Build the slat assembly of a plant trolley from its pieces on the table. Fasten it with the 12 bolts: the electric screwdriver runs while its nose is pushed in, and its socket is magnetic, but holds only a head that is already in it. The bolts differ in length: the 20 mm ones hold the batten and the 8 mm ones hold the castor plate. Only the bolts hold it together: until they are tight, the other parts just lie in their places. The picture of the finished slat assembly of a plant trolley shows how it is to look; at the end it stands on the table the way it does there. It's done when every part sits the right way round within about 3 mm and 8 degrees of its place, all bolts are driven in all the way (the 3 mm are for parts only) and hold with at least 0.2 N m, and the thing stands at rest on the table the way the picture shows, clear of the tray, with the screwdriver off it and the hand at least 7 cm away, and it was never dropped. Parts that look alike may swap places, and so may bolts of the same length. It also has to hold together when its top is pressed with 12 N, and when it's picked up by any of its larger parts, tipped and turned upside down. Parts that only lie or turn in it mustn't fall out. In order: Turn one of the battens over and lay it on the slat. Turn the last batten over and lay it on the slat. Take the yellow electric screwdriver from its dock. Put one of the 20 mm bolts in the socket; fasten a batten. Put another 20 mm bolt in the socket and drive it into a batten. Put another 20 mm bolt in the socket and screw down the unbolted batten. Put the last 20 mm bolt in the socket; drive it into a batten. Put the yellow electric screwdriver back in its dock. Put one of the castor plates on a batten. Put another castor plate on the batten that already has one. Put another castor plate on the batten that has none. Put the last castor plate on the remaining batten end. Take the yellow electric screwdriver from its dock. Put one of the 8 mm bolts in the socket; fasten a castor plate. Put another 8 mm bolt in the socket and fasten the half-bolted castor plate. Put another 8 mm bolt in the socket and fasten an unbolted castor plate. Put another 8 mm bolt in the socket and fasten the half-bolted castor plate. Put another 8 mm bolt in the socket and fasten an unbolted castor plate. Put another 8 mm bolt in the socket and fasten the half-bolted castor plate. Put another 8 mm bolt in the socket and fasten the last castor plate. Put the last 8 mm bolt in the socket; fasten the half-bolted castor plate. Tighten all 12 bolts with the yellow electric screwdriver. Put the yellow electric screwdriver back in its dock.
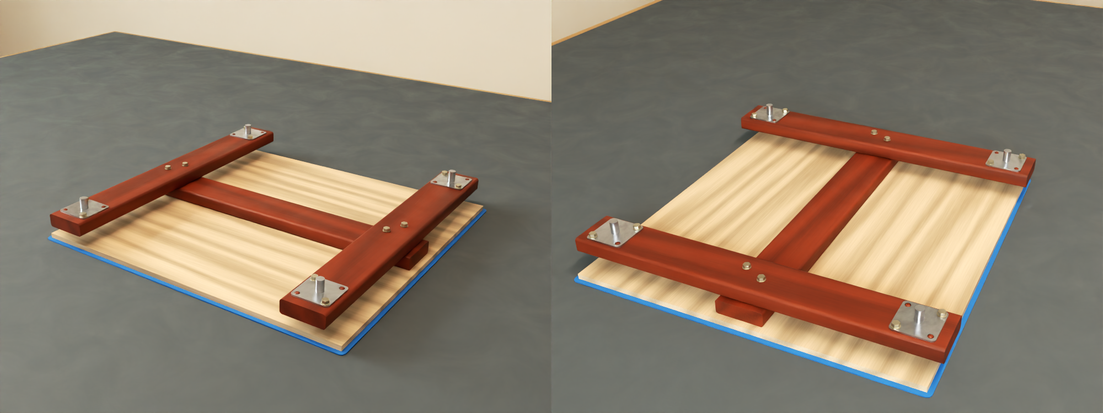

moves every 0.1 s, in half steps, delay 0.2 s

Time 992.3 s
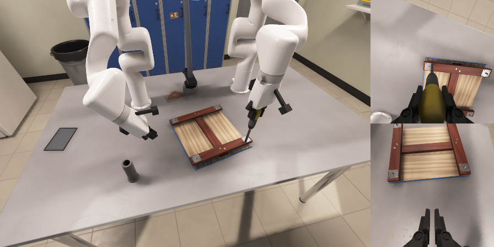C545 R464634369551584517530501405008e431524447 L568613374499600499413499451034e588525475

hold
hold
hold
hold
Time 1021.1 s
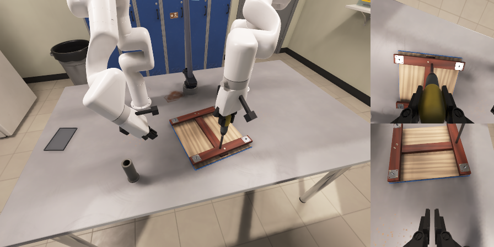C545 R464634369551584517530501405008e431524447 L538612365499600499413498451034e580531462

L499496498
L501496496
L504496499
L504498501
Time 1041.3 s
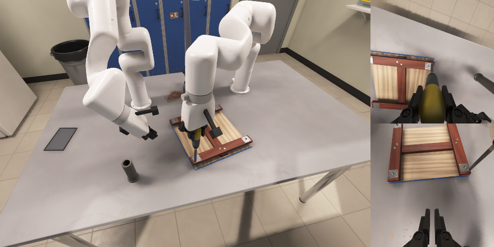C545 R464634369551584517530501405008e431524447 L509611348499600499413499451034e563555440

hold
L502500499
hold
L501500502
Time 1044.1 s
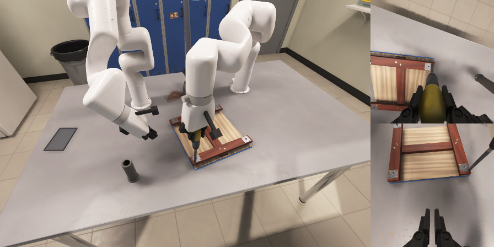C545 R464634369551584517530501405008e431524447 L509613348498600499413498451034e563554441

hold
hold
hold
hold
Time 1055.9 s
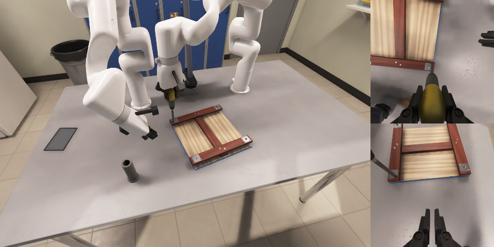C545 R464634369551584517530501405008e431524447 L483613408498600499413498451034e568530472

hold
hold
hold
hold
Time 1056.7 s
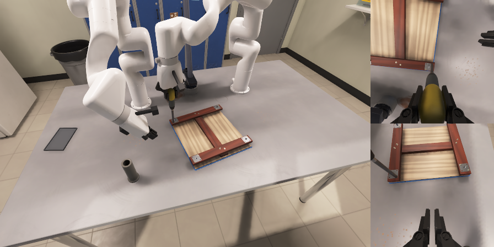C545 R464634369551584517530501405008e431524447 L483613408498600499413498451034e568530472

hold
hold
hold
hold
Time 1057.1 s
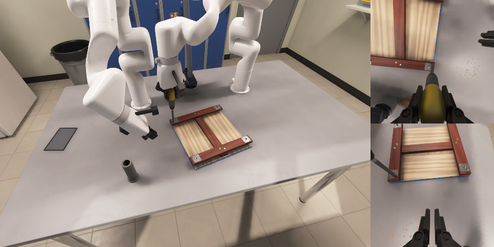C545 R464634369551584517530501405008e431524447 L483613408498600499413498451034e568530472

hold
hold
hold
hold
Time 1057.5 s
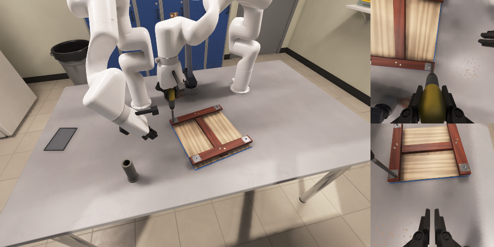C545 R464634369551584517530501405008e431524447 L483613408498600499413498451034e568530472

L502510501
L502506501
L502500501
L502494501
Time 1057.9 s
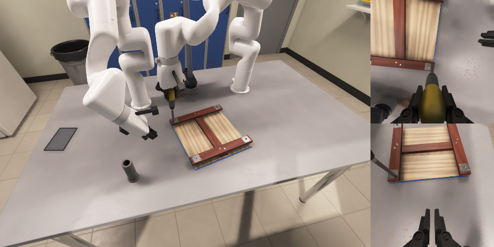C545 R464634369551584517530501405008e431524447 L483613408498600499413498451034e568531472

L500490500
L498484499
L499478502
L502476507
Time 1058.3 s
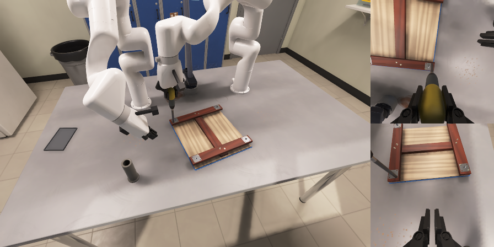C545 R464634369551584517530501405008e431524447 L483612408498600499413498451034e568530472

L507486519
L514494531
L514496533
L512504530
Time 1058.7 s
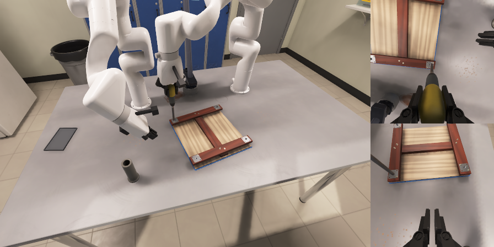C545 R464634369551584517530501405008e431524447 L484609410499600499413499451034e569529473

L507506519
L502508509
L501506502
L500504500
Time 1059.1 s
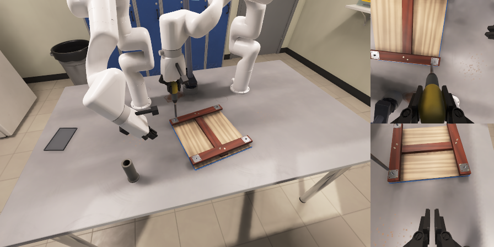C545 R464634369551584517530501405008e431524447 L487609416498600499413498451034e573527478

hold
hold
hold
hold
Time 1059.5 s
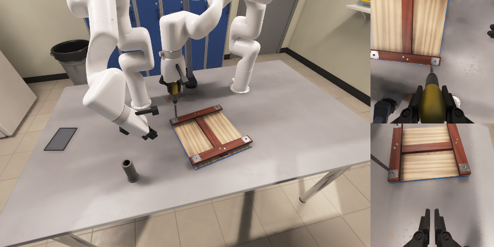C545 R464634369551584517530501405008e431524447 L487610416498600499413498451034e573527478

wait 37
L500500500
L500502500
L499504502
L499504502
L498502501
hold
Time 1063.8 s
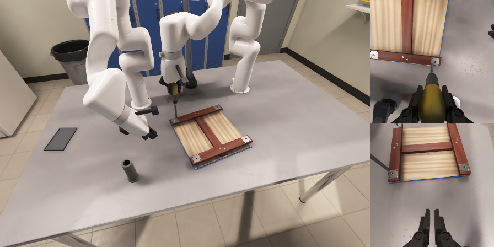C545 R464634369551584517530501405008e431524447 L487611416498600499413498451034e573527477

L498500499
L501500496
hold
L502498499
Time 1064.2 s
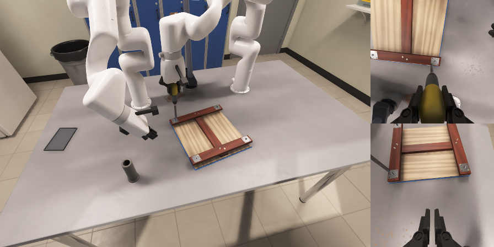C545 R464634369551584517530501405008e431524447 L486612416499600499413499451034e572527477

L501498502
L499498504
L497500503
L498500499
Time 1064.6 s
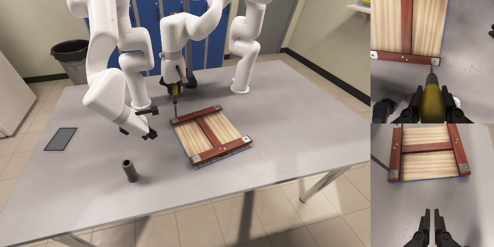C545 R464634369551584517530501405008e431524447 L487612416498600499413498451034e573527477

hold
L501500498
L502500499
L504502501
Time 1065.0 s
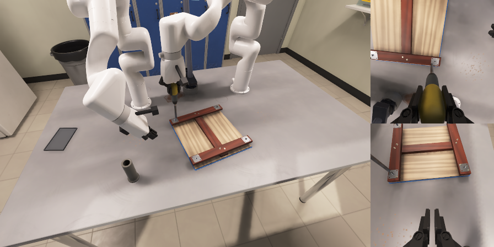C545 R464634369551584517530501405008e431524447 L486612416499600499413498451034e572527477

L503506503
L501512502
L501516502
L501518502
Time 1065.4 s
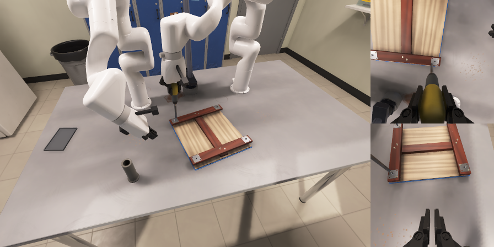C545 R464634369551584517530501405008e431524447 L487612416498600499413498451034e573527478

hold
hold
hold
hold
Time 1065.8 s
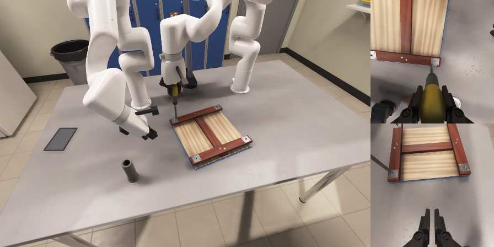C545 R464634369551584517530501405008e431524447 L487613416498600499413498451034e573527477

hold
hold
hold
hold
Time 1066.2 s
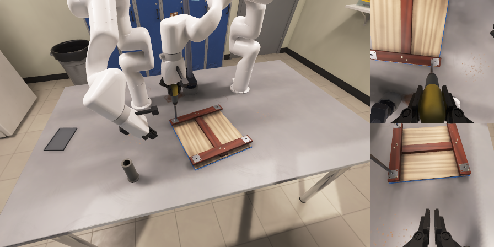C545 R464634369551584517530501405008e431524447 L487613416498600499413498450034e573527477

hold
hold
hold
hold
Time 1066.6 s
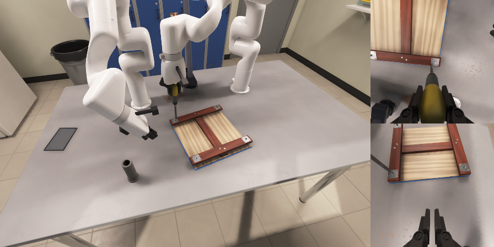C545 R464634369551584517530501405008e431524447 L487613416498600499413498451034e573527477

hold
hold
hold
hold
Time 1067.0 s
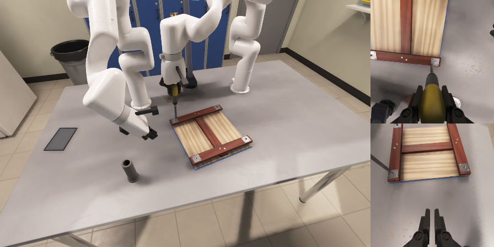C545 R464634369551584517530501405008e431524447 L487613416498600499413498451034e573527477

hold
hold
hold
hold
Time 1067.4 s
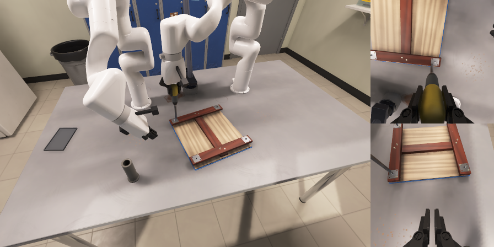C545 R464634369551584517530501405008e431524447 L487613416498600499413498451034e573527477

hold
hold
hold
hold
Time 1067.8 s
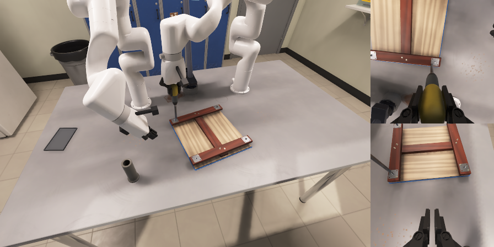C545 R464634369551584517530501405008e431524447 L487613416498600499413498451034e573527477

hold
hold
hold
hold
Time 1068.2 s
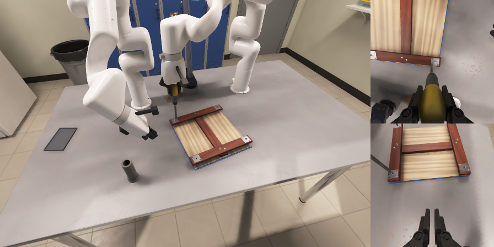C545 R464634369551584517530501405008e431524447 L487613416498600499413498451034e573527477

hold
hold
hold
hold
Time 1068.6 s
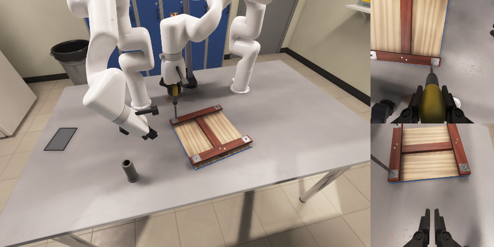C545 R464634369551584517530501405008e431524447 L487613416498600499413498451034e573527477

hold
hold
hold
hold
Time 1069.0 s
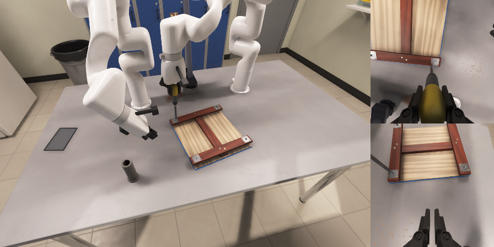C545 R464634369551584517530501405008e431524447 L487613416498600499413498451034e573527477

hold
hold
hold
hold
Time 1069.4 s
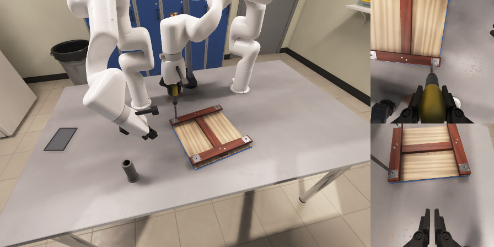C545 R464634369551584517530501405008e431524447 L487613416498600499413498451034e573527477

hold
hold
hold
hold
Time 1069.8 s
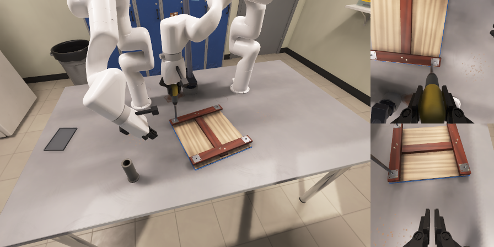C545 R464634369551584517530501405008e431524447 L487613416498600499413498451034e573527477

hold
hold
hold
hold
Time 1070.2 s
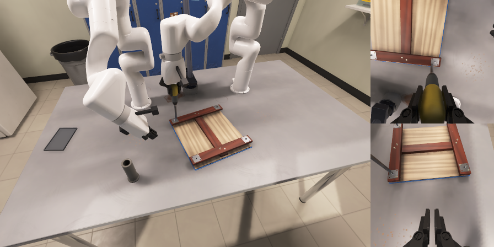C545 R464634369551584517530501405008e431524447 L487613416498600499413498451034e573527477

hold
hold
hold
hold
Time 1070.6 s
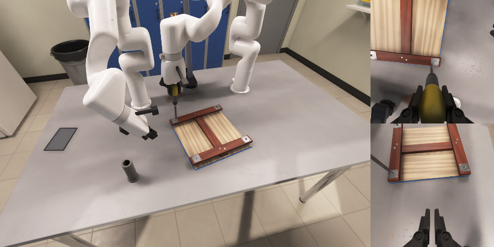C545 R464634369551584517530501405008e431524447 L487613416498600499413498451034e573527477

hold
hold
hold
hold
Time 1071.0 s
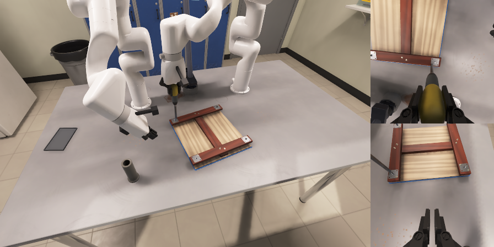C545 R464634369551584517530501405008e431524447 L487613416498600499413498451034e573527477

hold
hold
hold
hold
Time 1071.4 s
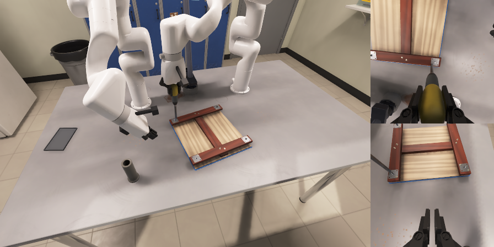C545 R464634369551584517530501405008e431524447 L487613416498600499413498451034e573527477

hold
hold
hold
hold
